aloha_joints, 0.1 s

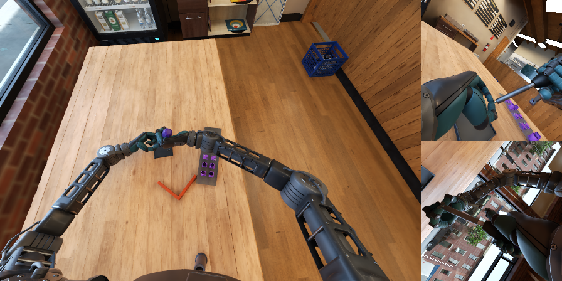R joints 51 9 -80 77 -4 31 -32, 476 260 210, 56 82 15, -83 54 13, 0, tips 66 95 79, 21 30 72, 5 27 64, -12 29 63. L joints -9 48 -9 88 139 -50 -27, 462 284 68, -4 -96 -27, -99 7 -8, 0, tips 18 -39 106, 19 -52 108, 7 -45 63, -10 -43 56. Torso joints 329. Base. Head 7 66. Camera 220 7 710, 41 5 -91, 12 -99 0
[-0.150, 0.833, -0.155, 1.530, 2.419, -0.871, -0.476, 0.00, 0.018, -0.039, 0.106, 0.019, -0.052, 0.108, 0.007, -0.045, 0.063, -0.010, -0.043, 0.056, 0.885, 0.155, -1.402, 1.344, -0.075, 0.549, -0.554, 0.00, 0.066, 0.095, 0.079, 0.021, 0.030, 0.072, 0.005, 0.027, 0.064, -0.012, 0.029, 0.063, 0.329, 0.000, 0.000, 0.000, 0.122, 1.144]

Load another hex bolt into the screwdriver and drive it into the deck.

[-0.144, 0.832, -0.157, 1.521, 2.419, -0.883, -0.480, 0.00, 0.018, -0.043, 0.105, 0.020, -0.046, 0.104, 0.007, -0.045, 0.063, -0.010, -0.043, 0.056, 0.891, 0.151, -1.405, 1.341, -0.074, 0.545, -0.547, 0.00, 0.064, 0.096, 0.079, 0.021, 0.030, 0.067, 0.005, 0.030, 0.060, -0.012, 0.032, 0.058, 0.329, 0.000, 0.000, 0.000, 0.122, 1.144]
